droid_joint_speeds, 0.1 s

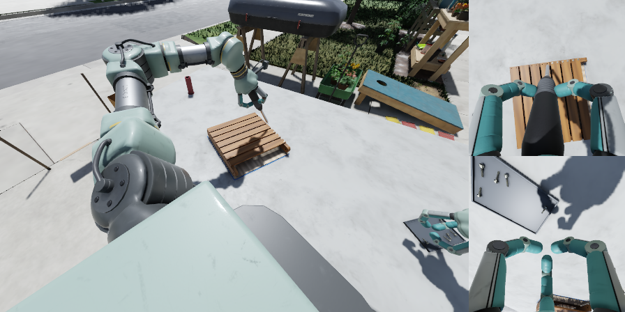R joints 75 35 -75 69 -125 96 28, 620 -225 833, 8 21 -97, -90 43 2, 16, tips 0 -16 133, 14 8 133, -14 8 133. L joints 118 77 -116 99 -104 69 -78, 533 462 981, 49 -16 -86, 12 -96 25, 27, tips 0 21 131, 19 -14 133, -18 -11 132. Torso joints 322. Base. Head 50 50. Camera 75 61 1351, 41 49 -77, 77 -64 0

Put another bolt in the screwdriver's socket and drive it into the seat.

[0.23, -0.39, -0.27, -0.76, -0.27, 0.40, 0.64, 0.88, 0.000, 0.000, 0.000, 0.000, 0.000, 0.000, 0.000, 0.000, 0.000, -0.09, 0.00, 0.00, -0.03, 0.02, -0.10, 0.00, 0.91, 0.000, 0.000, 0.000, 0.000, 0.000, 0.000, 0.000, 0.000, 0.000, 0.000, 0.000, 0.000, 0.00, 0.00, 0.00]
